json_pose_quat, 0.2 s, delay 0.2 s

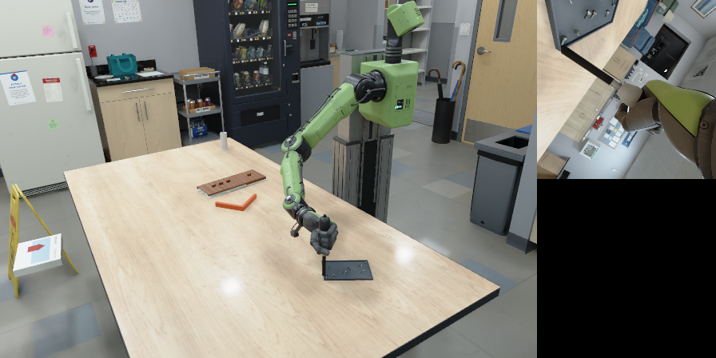R 544 -607 146, 80 -60 -4, 60 80 -3, 0, tips 35 63 103, 20 37 69, 6 36 69, -9 32 63. Base. Camera 1378 -1099 778, -85 35 -40, 40 92 -4
{"arm": {"position": [0.544, -0.607, 0.146], "rotation": [0.652, 0.218, 0.689, -0.228], "gripper": 0.000, "thumb": [0.035, 0.063, 0.103], "index": [0.020, 0.037, 0.069], "middle": [0.006, 0.036, 0.069], "ring": [-0.009, 0.032, 0.063]}, "base": [0.000, 0.000, 0.000]}

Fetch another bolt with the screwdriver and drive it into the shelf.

{"arm": {"position": [0.564, -0.548, 0.151], "rotation": [0.654, 0.209, 0.695, -0.214], "thumb": [0.034, 0.065, 0.102], "index": [0.022, 0.044, 0.057], "middle": [0.006, 0.046, 0.057], "ring": [-0.011, 0.043, 0.053]}}
